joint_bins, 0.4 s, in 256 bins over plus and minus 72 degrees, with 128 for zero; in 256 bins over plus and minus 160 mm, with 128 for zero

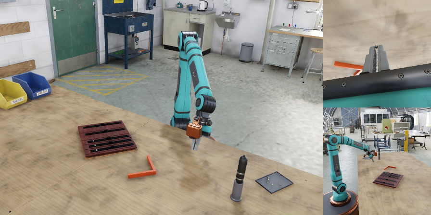R joints -40 -5 121 -19 45 46, 545 327 74, 40 3 -91, -8 100 -1, 6. Base. Camera 1671 808 858, -77 -47 -43, -54 84 5

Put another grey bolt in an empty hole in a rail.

149 125 129 148 130 83 14 128 128 128
